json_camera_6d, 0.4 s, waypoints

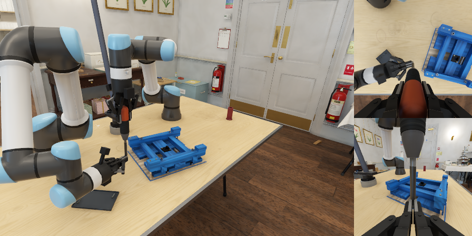R -225 174 909, 46 -23 86, 89 21 -41, 2. L -206 -8 856, -3 93 37, 68 -25 69, 36. Camera 624, 4 -92 -38
{"right": {"position": [-0.225, 0.174, 0.909], "rotation": [0.089, -0.950, -0.300, 0.886, 0.213, -0.412], "gripper": 0.002}, "left": {"position": [-0.206, -0.008, 0.856], "rotation": [-0.734, -0.269, 0.623, 0.678, -0.252, 0.690], "gripper": 0.036}}

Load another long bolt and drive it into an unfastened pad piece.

{"right": {"position": [-0.225, 0.174, 0.909], "rotation": [0.088, -0.950, -0.301, 0.886, 0.212, -0.412], "gripper": 0.016}, "left": {"position": [-0.206, -0.010, 0.856], "rotation": [-0.734, -0.267, 0.624, 0.678, -0.257, 0.688], "gripper": 0.001}}
